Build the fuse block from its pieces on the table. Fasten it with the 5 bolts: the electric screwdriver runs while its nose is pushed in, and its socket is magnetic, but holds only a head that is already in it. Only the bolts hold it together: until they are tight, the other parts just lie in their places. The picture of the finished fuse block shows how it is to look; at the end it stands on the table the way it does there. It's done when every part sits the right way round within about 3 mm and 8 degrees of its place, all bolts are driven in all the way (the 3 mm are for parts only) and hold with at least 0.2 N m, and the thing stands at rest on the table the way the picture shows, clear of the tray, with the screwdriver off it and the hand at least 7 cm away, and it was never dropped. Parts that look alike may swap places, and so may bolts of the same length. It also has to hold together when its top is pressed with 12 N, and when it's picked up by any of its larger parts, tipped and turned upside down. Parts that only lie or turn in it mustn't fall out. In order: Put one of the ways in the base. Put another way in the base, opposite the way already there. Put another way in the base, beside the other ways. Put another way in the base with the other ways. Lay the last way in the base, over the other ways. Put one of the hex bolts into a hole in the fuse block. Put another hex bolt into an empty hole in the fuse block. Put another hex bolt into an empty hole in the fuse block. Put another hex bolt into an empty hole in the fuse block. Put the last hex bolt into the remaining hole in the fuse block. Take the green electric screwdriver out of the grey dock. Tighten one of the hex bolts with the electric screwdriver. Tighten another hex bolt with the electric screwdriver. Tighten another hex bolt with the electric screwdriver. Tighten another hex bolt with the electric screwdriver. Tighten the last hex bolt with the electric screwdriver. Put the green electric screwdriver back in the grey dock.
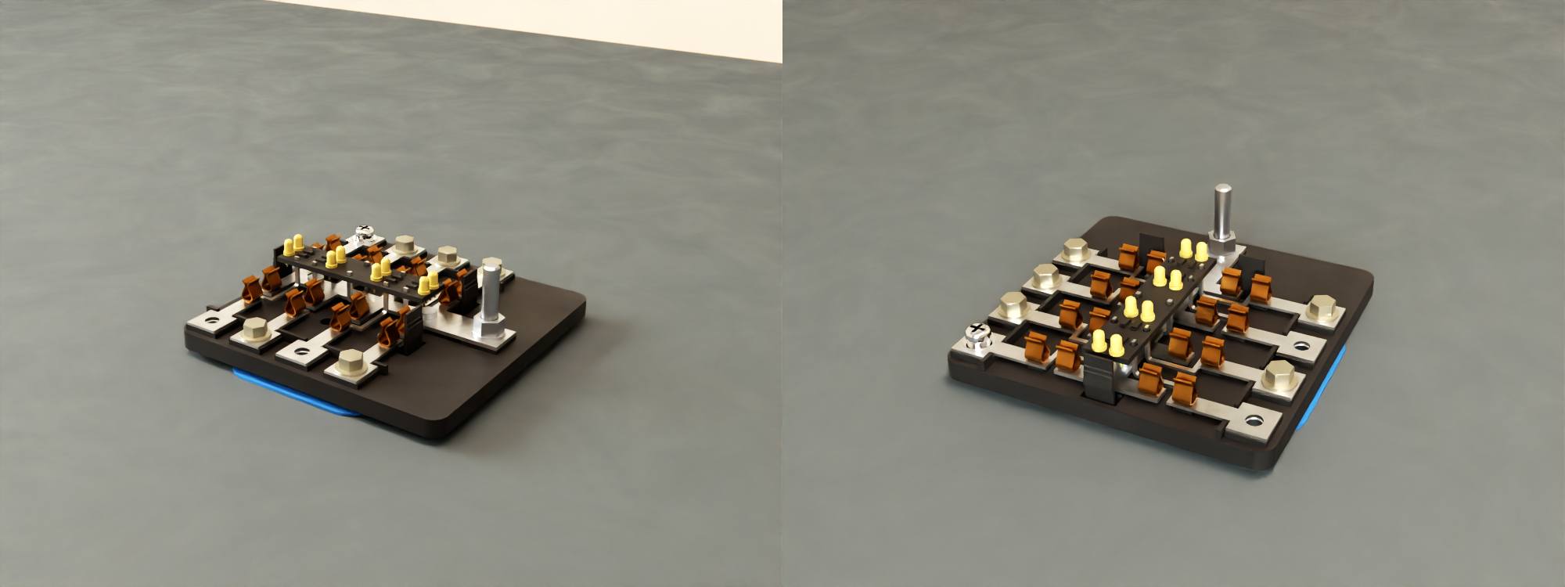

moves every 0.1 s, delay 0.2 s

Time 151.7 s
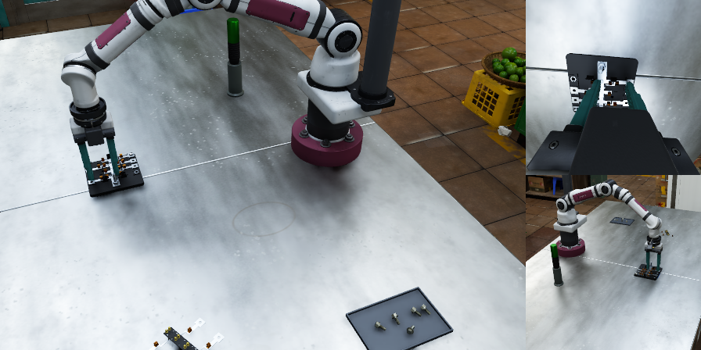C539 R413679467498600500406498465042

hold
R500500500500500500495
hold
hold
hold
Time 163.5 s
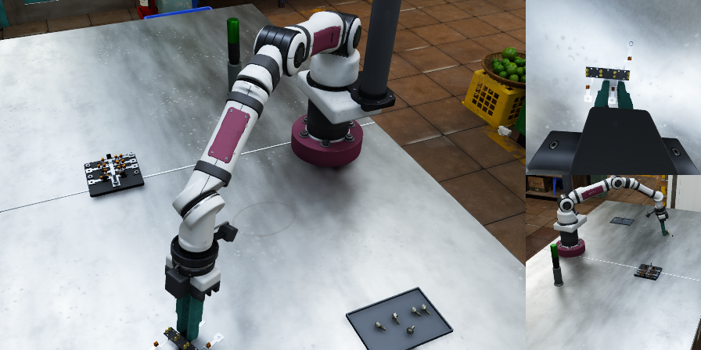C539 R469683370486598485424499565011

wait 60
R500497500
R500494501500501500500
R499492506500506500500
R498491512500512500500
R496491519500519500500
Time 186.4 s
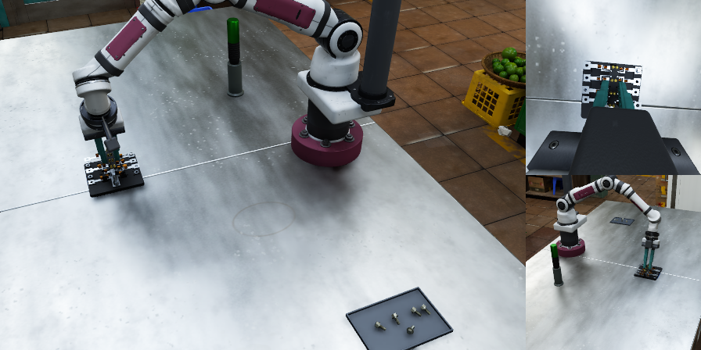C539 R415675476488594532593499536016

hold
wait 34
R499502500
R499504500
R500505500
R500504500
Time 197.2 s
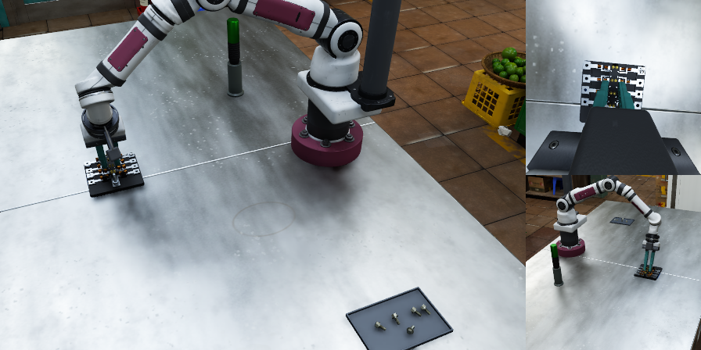C539 R415678476486592536593500536016

R500500501499500499500
hold
R500500500
R499500499500500500500
R499500500499500500500
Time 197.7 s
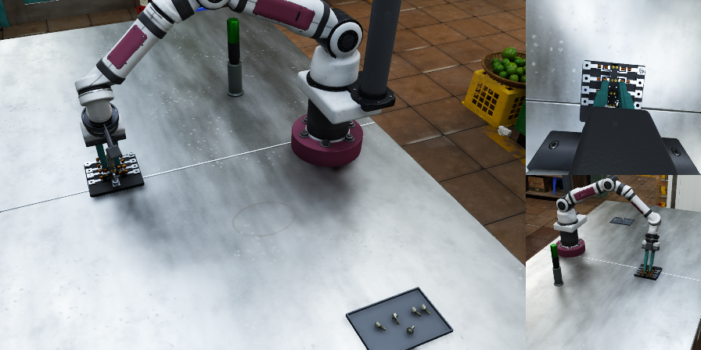C539 R415678476487593534593500536016

hold
R501500500499500500500
hold
R500500501499500499500
hold
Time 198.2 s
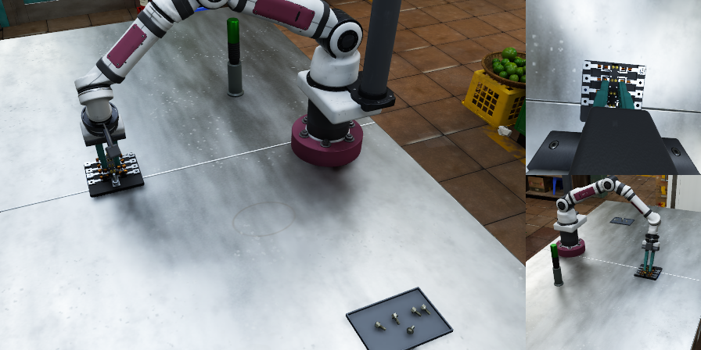C539 R415678476487594533593500536016

R500500500
hold
hold
hold
hold
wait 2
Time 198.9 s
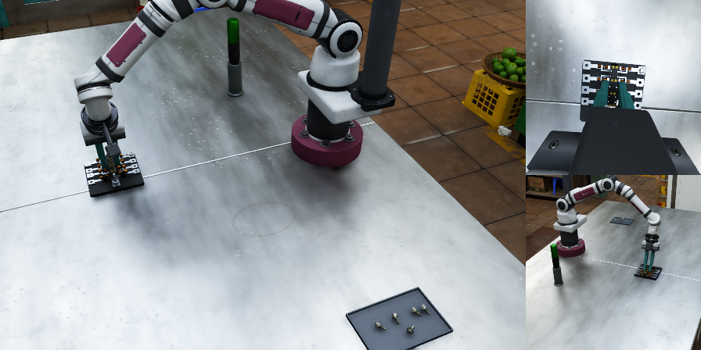C539 R415678476488594532593500536016

hold
hold
hold
hold
hold
hold
hold
hold
hold
hold
hold
hold
hold
hold
hold
hold
hold
hold
hold
hold
hold
hold
hold
hold
hold
hold
hold
hold
hold
hold
hold
R500501500
R500502500
R500502500
hold
R500501500
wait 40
R500501500500500500515
R500501500500500500507
hold
hold
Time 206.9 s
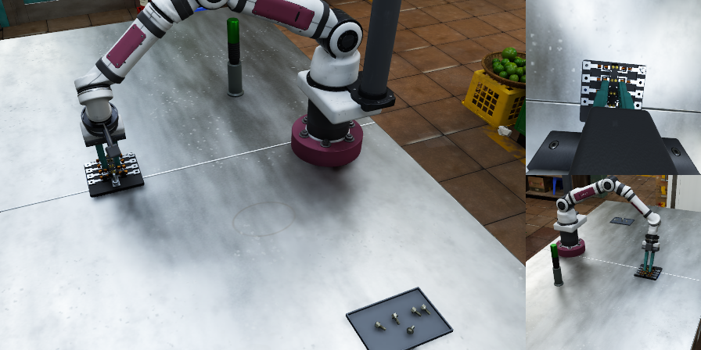C539 R415678476488594532593500536016

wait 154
R500499500
R500496500
R501492499
R506487496498499499500
R513484491496498498495
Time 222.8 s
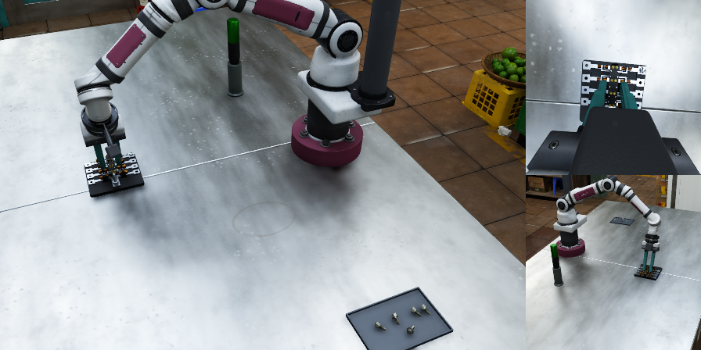C539 R415678476488594532593500536023

R523486484494497497500
R531489477492495496500
R538491472491494495506
R543494469490494494500
R544496469489494493500
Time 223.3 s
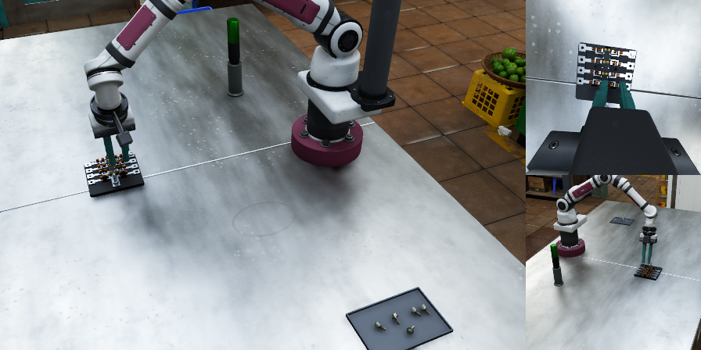C539 R424671470489597524591500541018

R544496469489494493500
R543497468489494492500
R544497468489494492500
R544498468489494492500
R544498468489493491500
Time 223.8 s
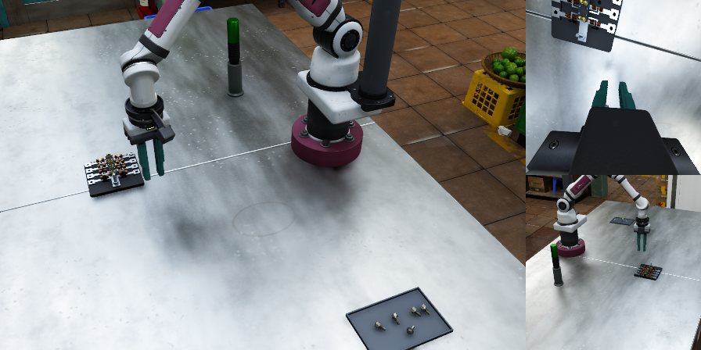C539 R446668452497600505586500551018

R544499467489493491500
R543499466489494491500
R542500467490494491500
R543500467490493491500
R545500467490493491500
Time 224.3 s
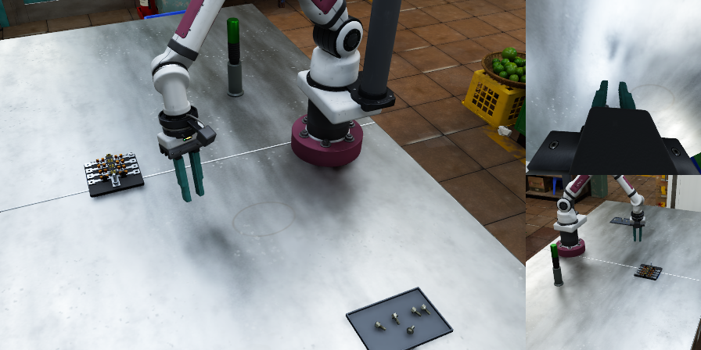C539 R469667435510599487579500561018

R546501467490494490500
R544502468490494490500
R542502468490493490500
R542502468491493490500
R542502468491494490500
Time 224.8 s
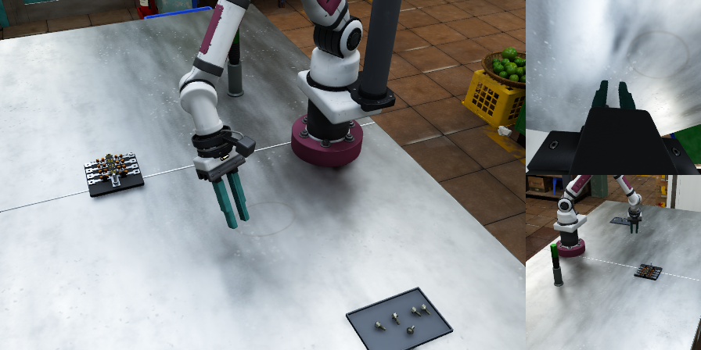C539 R492668417527592473571500570018

R542503467491494489500
R542504467491494489500
R542505467491494490500
R542505467492494490500
R541505469492494489500
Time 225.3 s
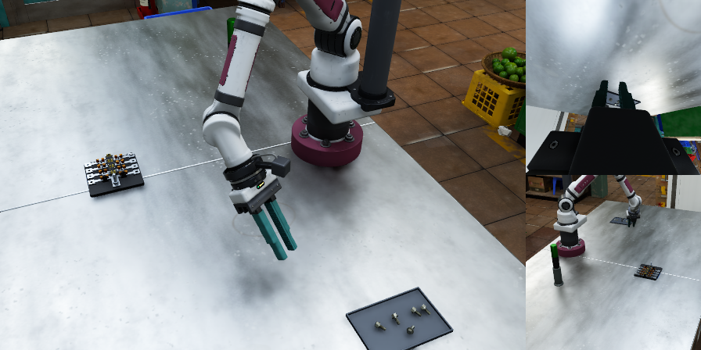C539 R514670399546581465562499578018

R541506470492494489500
R541507470493494489500
R541507470493494490500
R535508474494495491500
R528508479495497492500
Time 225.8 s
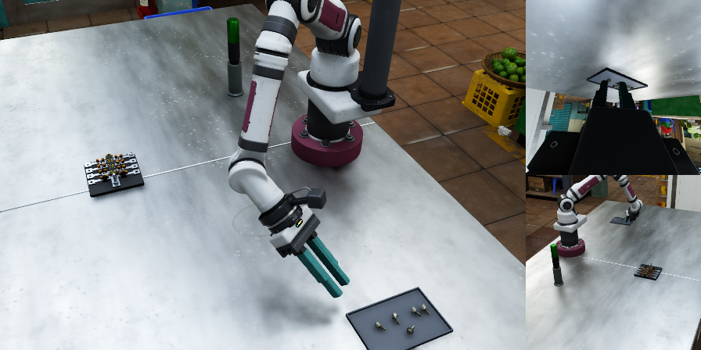C539 R536673382564567462552499585018

R518506485496498494500
R510505491
hold
hold
hold
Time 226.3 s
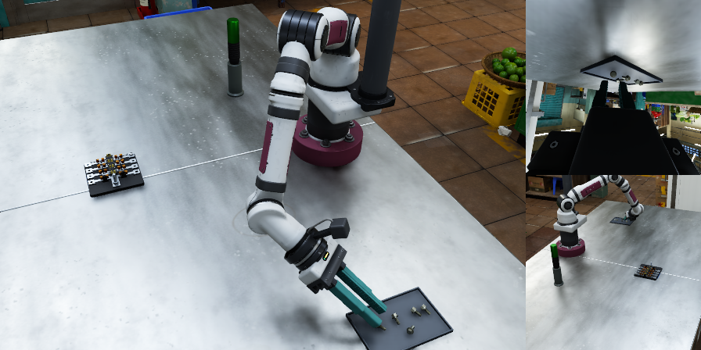C539 R548677372573556462546500589018

hold
hold
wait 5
R500502500500499500500
R501506500500498500500
R501509500500498500500
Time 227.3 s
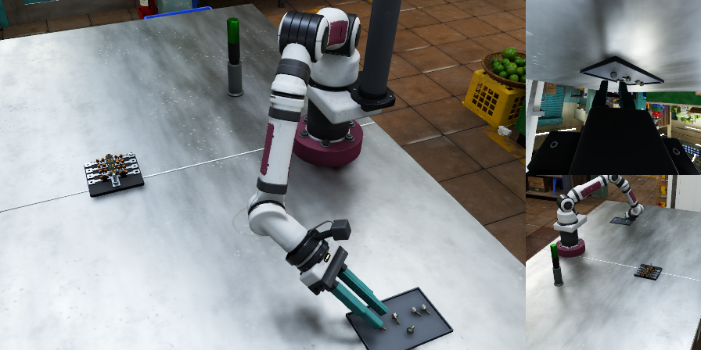C539 R548677372573556461546500589018

R500509500
R499506499
R500503500
hold
R500500500
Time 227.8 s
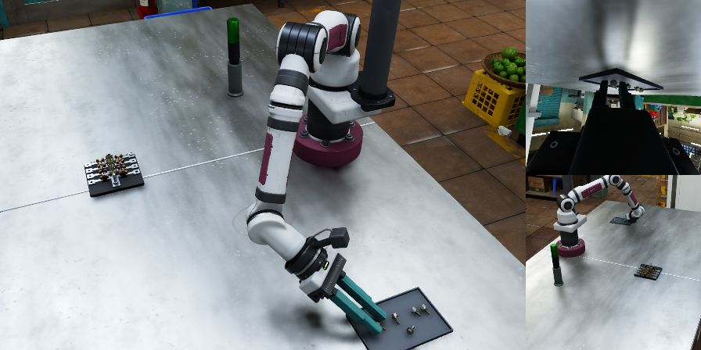C539 R548681372574556463544500590018

R500500500500500500482
hold
hold
hold
hold
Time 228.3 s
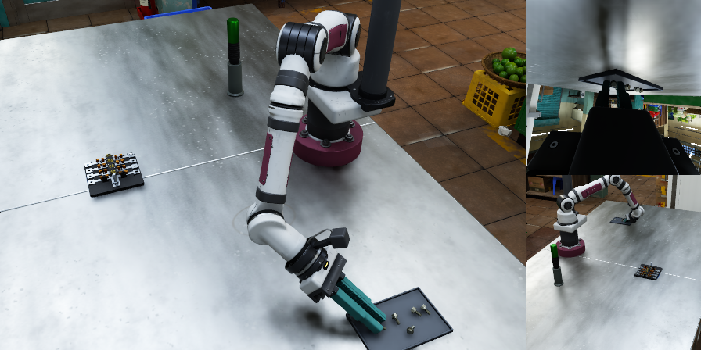C539 R549681372574556463544500590011

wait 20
R500498500
R500495500
R497490502
R492485506501500502500
R485484513502500504500
R477486520504499507500
R468489525505499509500
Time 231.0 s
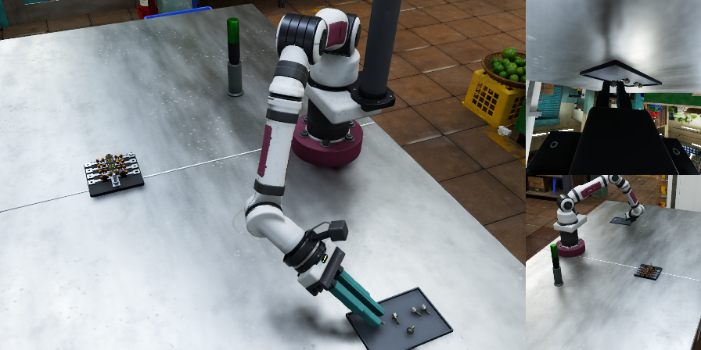C539 R547677373573557463545500589011

R462492529506499510500
R459493532507499511500
R459494534507499512500
R459495534507499513500
R458496535507499513500
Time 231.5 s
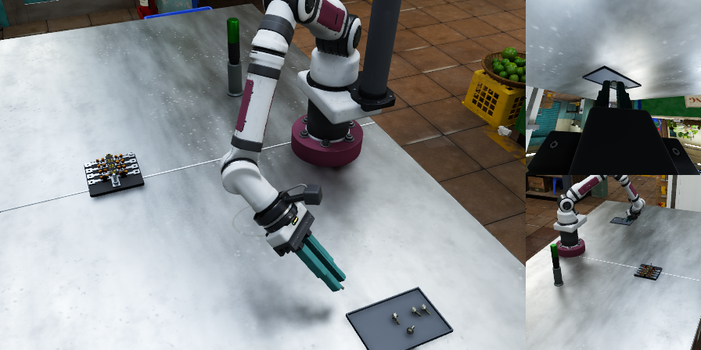C539 R530671387563571468545500590011

R458497535508499512500
R458498534508500512500
R458499534507500513500
R458498534507499513500
R458498534507499513500
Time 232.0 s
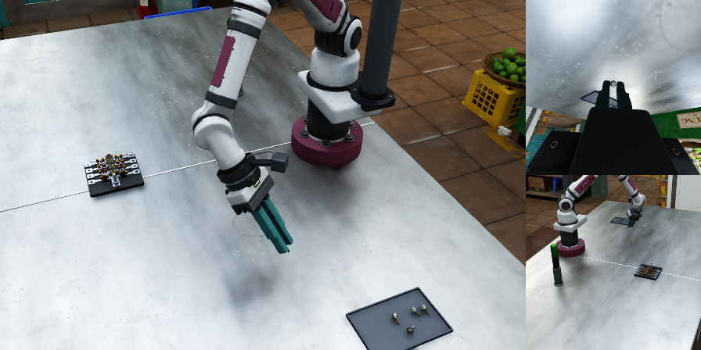C539 R509668406547586478544499590011

R457499534507500513500
R456501535508500513500
R456501536508499513500
R455501536507499513500
R455502535507500513500
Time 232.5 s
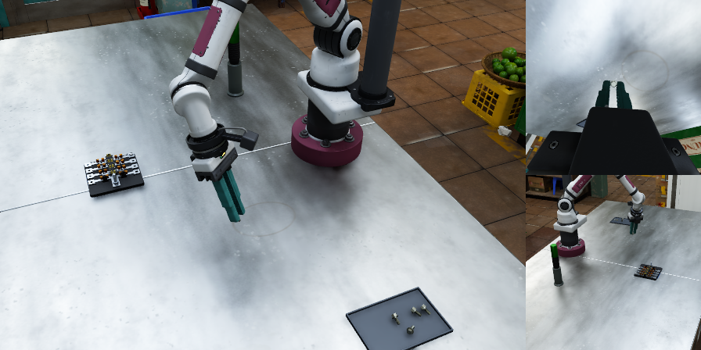C539 R487668425527596488544499590011

R457503533507500513500
R457503533507500514500
R457503534507500514500
R456503535507500513500
R456504535507500513500
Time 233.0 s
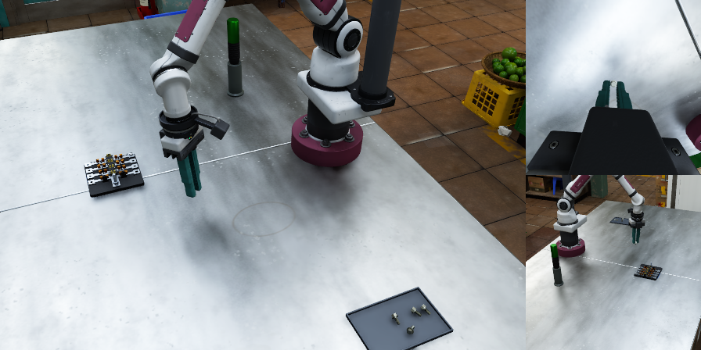C539 R464669443505600500544498590011

R456505535507500514500
R457507534507500514500
R459508533507500513500
R465509529506500511500
R475511521504500508500
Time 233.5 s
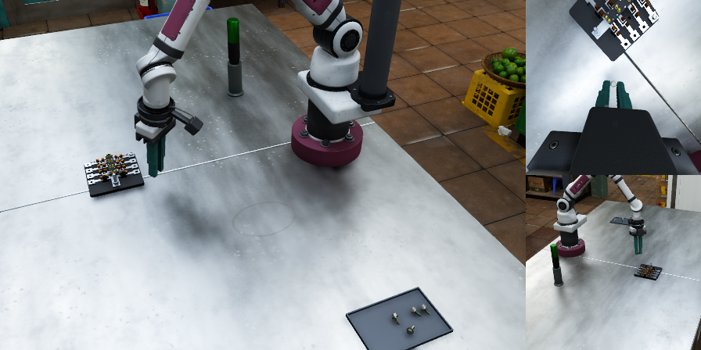C539 R442671462483598511545497589011

R484510513502500505500
R492508506501500503500
R497505501
hold
hold
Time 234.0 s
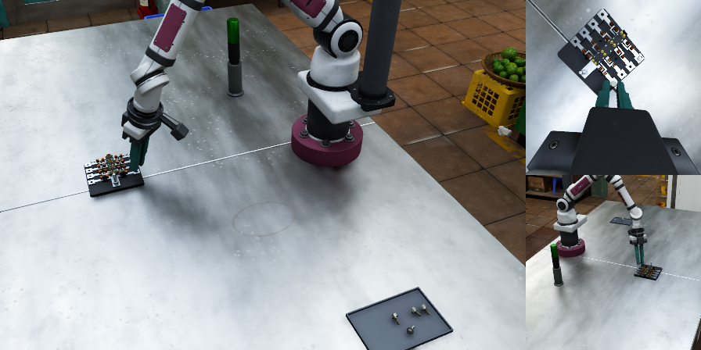C539 R430676472472595517545497589011

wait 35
R500500501
R501501501
R501501501498501501500
R501501501
R501501501498501501500
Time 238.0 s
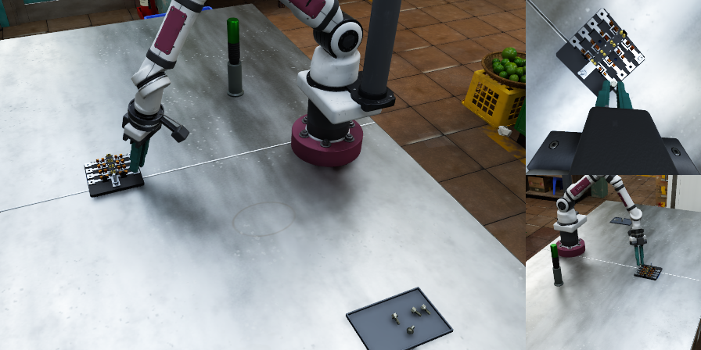C539 R431677472472594517545498589011

hold
hold
hold
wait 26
R500500500500500499500
R500500500498500497500
